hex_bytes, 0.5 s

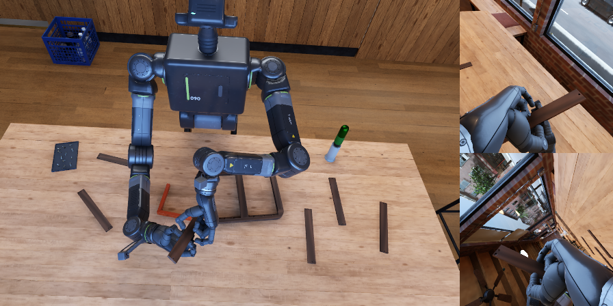R -72 841 348, 51 -86 -2, 74 44 -51, 13, tips 18 28 106, 18 67 107, 6 45 63, -10 43 56, -22 41 51. L -72 855 355, -66 61 -43, -74 -43 51, 25, tips 16 -19 106, 17 -74 107, 6 -43 74, -10 -40 66, -22 -39 60. Base. Camera 1881, 4 79 61, 100 -6 0

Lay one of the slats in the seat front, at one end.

80580080681C8027F9FFF8008008008008008008008008008008008008008008007E87FF841800800800C478007E4800800827801800800800800800800800800800800800800
